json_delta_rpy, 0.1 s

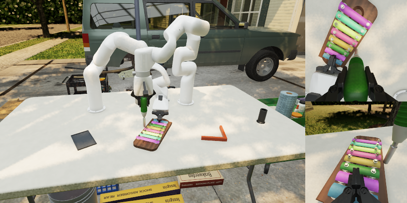R 342 67 805, 90 -27 -33, -29 -96 0, 0. L 378 -32 936, 2 1 -100, 0 -100 -1, 35. Camera 1308 -144 1360, -90 16 -41, 17 99 0

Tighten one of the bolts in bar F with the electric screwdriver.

{"left": {"position": {"x": 5.5, "y": -2.4, "z": -0.5}, "grip": 0.00}}
